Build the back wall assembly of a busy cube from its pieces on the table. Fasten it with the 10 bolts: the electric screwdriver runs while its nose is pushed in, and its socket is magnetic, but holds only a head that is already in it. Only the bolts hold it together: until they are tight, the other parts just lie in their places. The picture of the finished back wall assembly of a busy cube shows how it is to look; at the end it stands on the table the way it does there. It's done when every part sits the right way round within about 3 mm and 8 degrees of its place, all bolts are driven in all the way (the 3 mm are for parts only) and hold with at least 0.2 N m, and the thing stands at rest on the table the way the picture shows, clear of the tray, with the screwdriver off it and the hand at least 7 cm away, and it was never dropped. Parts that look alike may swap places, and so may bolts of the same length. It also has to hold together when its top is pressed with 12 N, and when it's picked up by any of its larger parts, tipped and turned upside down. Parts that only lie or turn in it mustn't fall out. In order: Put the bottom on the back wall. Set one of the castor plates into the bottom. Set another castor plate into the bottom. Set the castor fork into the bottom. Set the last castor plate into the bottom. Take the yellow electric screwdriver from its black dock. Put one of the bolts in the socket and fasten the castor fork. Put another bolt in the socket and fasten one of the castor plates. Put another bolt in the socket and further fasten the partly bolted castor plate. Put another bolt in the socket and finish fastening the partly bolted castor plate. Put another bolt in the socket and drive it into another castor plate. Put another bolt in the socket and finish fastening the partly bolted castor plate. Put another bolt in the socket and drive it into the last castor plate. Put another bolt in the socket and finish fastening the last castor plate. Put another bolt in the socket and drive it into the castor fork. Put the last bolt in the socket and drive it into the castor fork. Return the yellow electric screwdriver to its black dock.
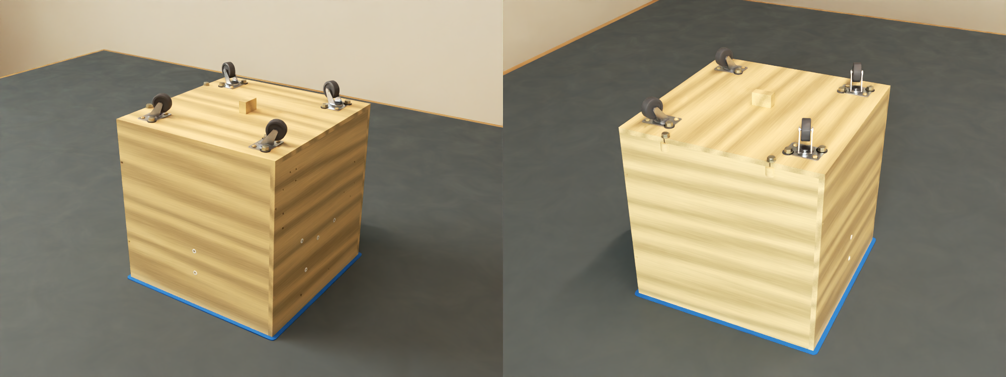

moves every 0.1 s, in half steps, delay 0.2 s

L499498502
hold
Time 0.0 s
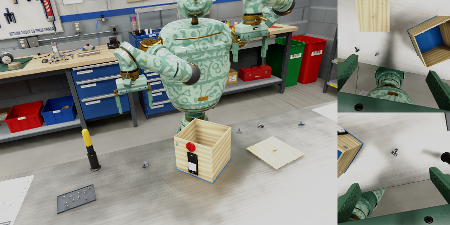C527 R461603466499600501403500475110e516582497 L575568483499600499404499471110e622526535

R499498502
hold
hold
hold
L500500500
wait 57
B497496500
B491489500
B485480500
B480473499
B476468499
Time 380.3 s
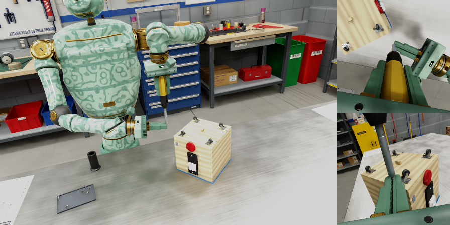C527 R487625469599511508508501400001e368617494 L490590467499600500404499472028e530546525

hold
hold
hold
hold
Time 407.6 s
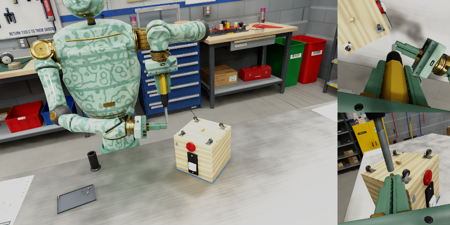C527 R487625469599511509509501400001e368617494 L490589467499600499404499472028e530544526

L499508502
R499494502 L500510500
L500512500
R499492502501500498500 L501510503
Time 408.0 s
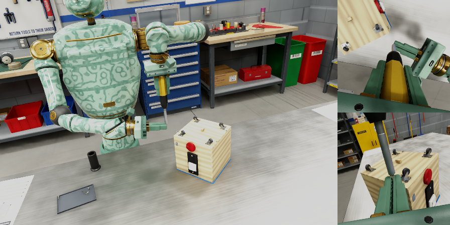C527 R487625469599511509509501400001e367617494 L489590467499600499404499472028e530545525

hold
hold
L499508502
L497506501
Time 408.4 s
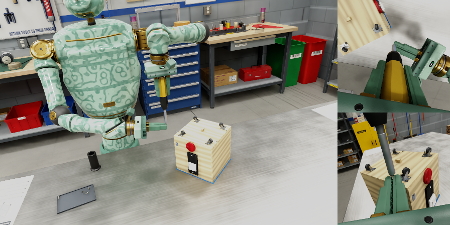C527 R487625469599512509509501400001e367617493 L489591467498600499404498472028e530546525

L498504499
hold
L500502500
L500498500
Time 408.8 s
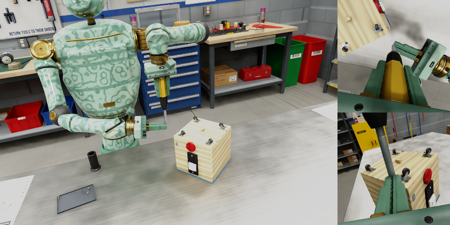C527 R487625469599512509508501400001e367616493 L489591467499600499404499471028e530545525

L499496502
L497498503
hold
L499500502
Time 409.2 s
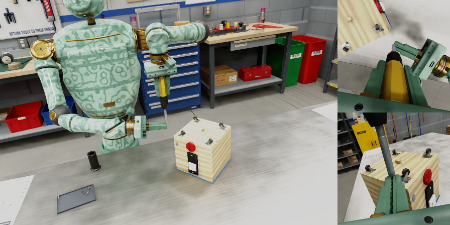C527 R487625469599511509508501400001e367617493 L489590467499600500404499471028e530545525

hold
hold
hold
hold
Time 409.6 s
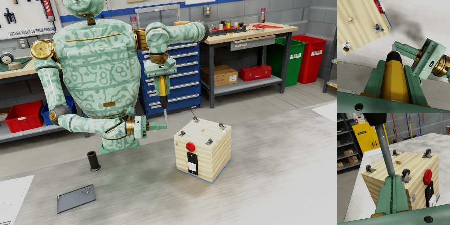C527 R487625469599511509509501400001e367617493 L489590467499600499404499471028e530545525

hold
hold
hold
hold
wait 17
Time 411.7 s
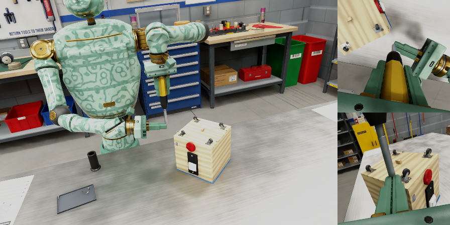C527 R487625469599511509509501400000e367617493 L489590467499600499404499471028e530545525

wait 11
R500496500501500498514
R500498500500500500509
hold
hold
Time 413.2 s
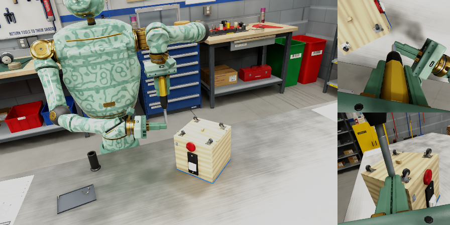C527 R487625469599511509509501400000e367617494 L489590467499600499404499471028e530545525

L497498501
hold
hold
R494498500 L499496502
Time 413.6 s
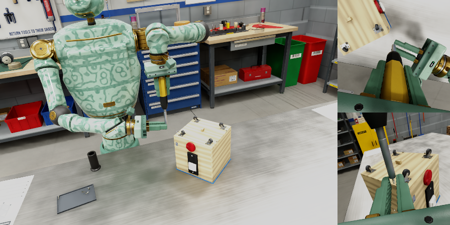C527 R487625469599511509509501400010e367616493 L489591467499600499404499472028e530545525

R485496500
R470500497506502502500 L502496501
R454506492516504509500 L504494499
R443514487531506520500 L511494497
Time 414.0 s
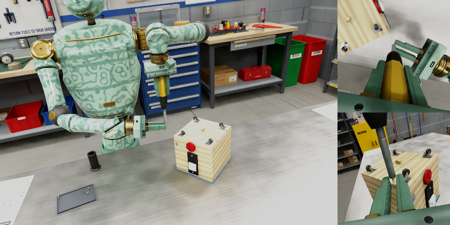C527 R486624469599511509509501400010e366617493 L489591467498600499404498472028e530545525

R437524481546508529500e431456439 L527498494
R434532477556514536500 L541506490
R432534477563520540500 L550512486
R430534476564524543500 L543518488
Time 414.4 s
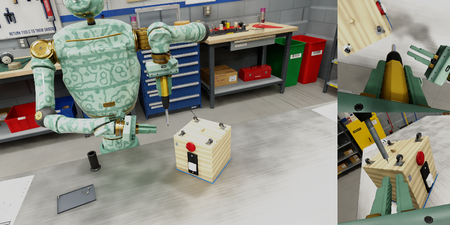C527 R476626467598520508504519402009e353612485 L491590466499600499404499472028e531545526

R426534475562528542500 L529524494
R426534475558532543500 L515522498
R426534475556536542500 L504516501
R427534473554542542500 L500506500
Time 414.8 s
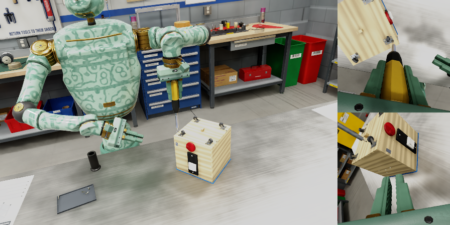C527 R460634460588547507473562426009e342598473 L501595463498600499404498471028e532549528

R427532473552546541505 L497500501
R425532473550548543500
R423534470546552541496
R423534470540556541500
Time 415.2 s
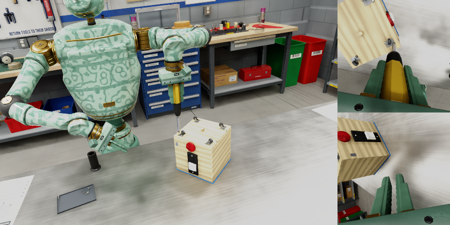C527 R445642454573568506436571469014e335589469 L502597463499600499404498471028e532550528

R423534472538558541500
R424534475534560540500
R424536475529564540500
R426534475524566539500
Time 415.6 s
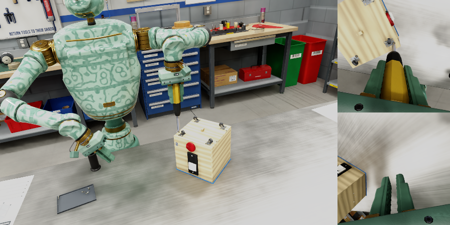C527 R428650447552585505416550520010e333582466 L502597463499600499404499471028e532550528

R428534476519568539500
R428534476514568538500
R427534473510568536500
R428536476505560533500
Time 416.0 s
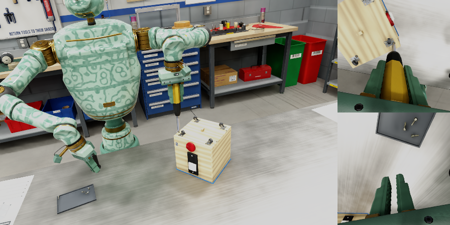C527 R411658441528596503428518567010e333578465 L502597463499600499404499471028e532550528

R430538476502548526500
R441534480501532517500
R457526485500516508500
R473516492499506504500
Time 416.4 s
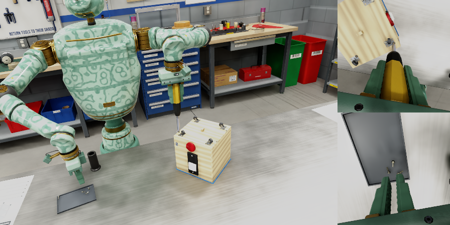C527 R395667435505600501463501593010e335577464 L502597463499600499404498472028e532550528

R490506499
hold
hold
hold
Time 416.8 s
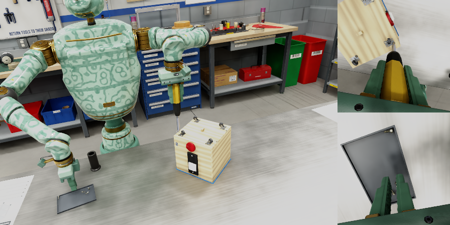C527 R389671433501600501470500595010e334579465 L502597463499600499404498471028e532550528

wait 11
L500498500
L500502500
L499504502
L501506503
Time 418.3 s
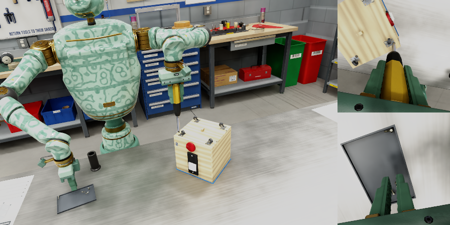C527 R389671433501600500470500595010e334579465 L502598463499600499404498471028e532550528

L501506503
L500506500
L498506499
L497508501
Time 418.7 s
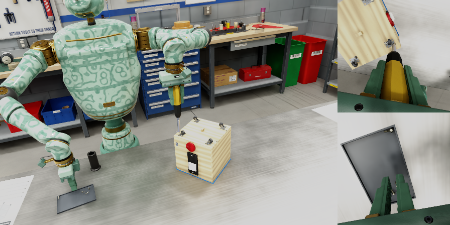C527 R389671433501600500470500595010e334579465 L502599463499600499404499471028e532551528

L499508502
L499506502
L499504502
L499498502
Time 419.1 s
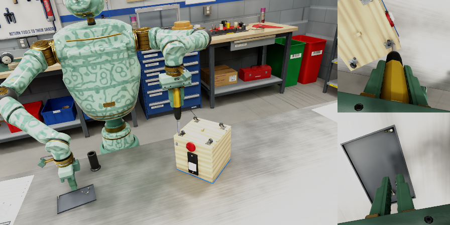C527 R389671433501600500470500595010e334579465 L502601463499600499404498472028e532553528

hold
hold
hold
hold
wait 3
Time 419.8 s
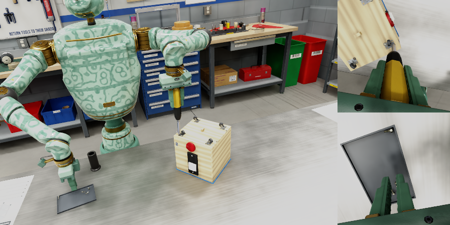C527 R389671433501600500470500595010e334579465 L502602463499600499404498471028e533553528

L500504500
L500508500
L501512503
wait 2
L497506501
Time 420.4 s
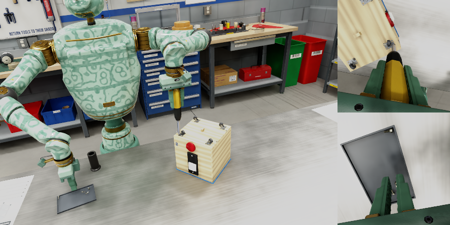C527 R389671433501600500470500595010e334579465 L502603463498600499404498472028e533553528

L497508501
L498508499
L501508498
L502506501
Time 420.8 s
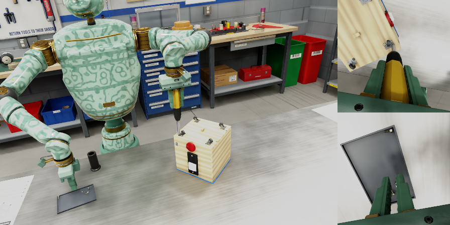C527 R389671433501600500470500595010e334579465 L502603463499600499404498472028e533553528

hold
L503508503
L501508503
L499508502
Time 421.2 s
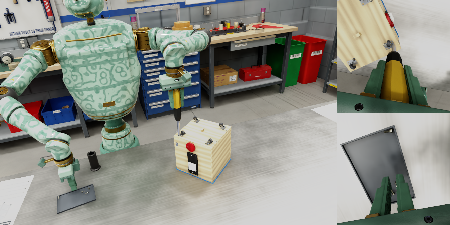C527 R389671433501600500470500595010e334579465 L502603463498600499404498472028e532553528

hold
hold
hold
hold
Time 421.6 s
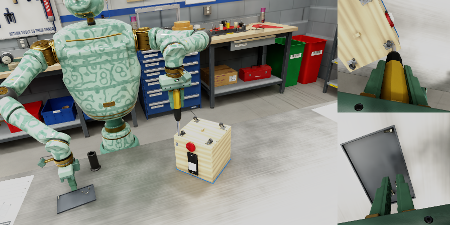C527 R389671433501600500470500595010e334579465 L502603463499600499404498471028e533553528

Le500488500
L499508502
hold
hold
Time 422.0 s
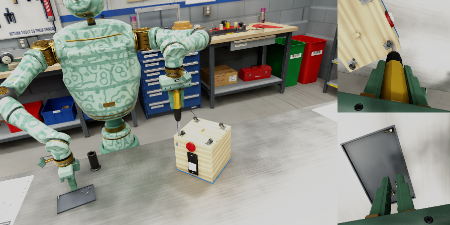C527 R389671433501600500470500595010e334579465 L502603463499600499404498471028e533552528

hold
hold
L499508502
hold
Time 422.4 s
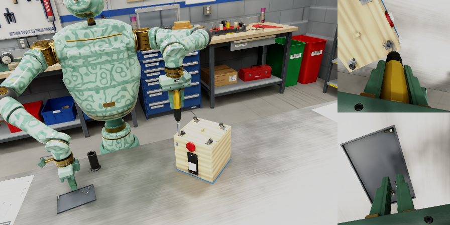C527 R389671433501600500470500595010e334579465 L502603463499600499404498471028e533552528

hold
hold
hold
hold
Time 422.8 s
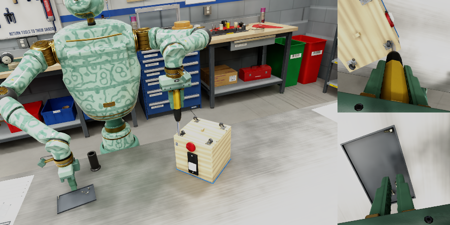C527 R389671433501600500470500595010e334579465 L502603463499600499404499471028e533552528

L502508501
hold
hold
L499508502
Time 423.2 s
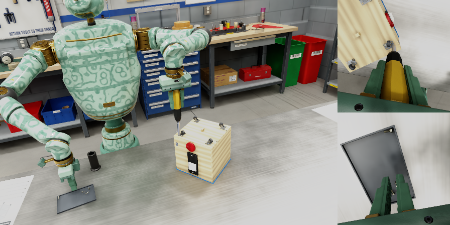C527 R389671433501600500470500595010e334579465 L502603463498600499404498471028e533552528

hold
hold
hold
hold
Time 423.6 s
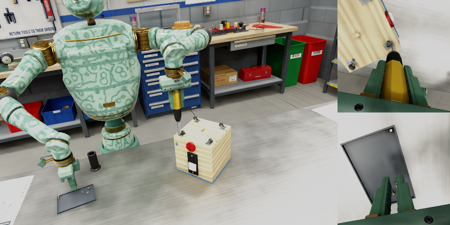C527 R389671433501600500470500595010e334579465 L502604463499600499404498471028e533552528

hold
hold
L499508502
hold
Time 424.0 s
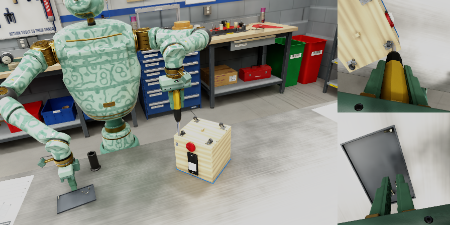C527 R389671433501600500470500595010e334579465 L502604463499600499404498471028e533552528

hold
hold
hold
L501508503
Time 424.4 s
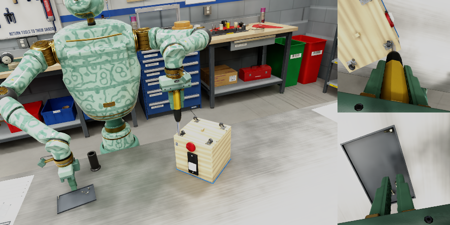C527 R389671433501600500470500595010e334579465 L502604463499600499404499471028e533552528

hold
hold
L500508500
hold
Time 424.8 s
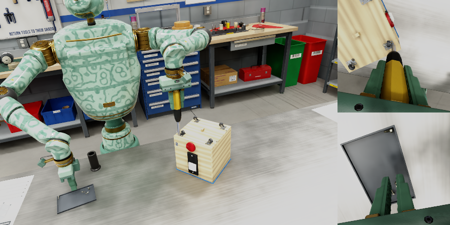C527 R389671433501600500470500595010e334579465 L502604463499600499404498470028e533552528

hold
hold
R504504501500504500500
R510508503500510500500
R515514507500514500500
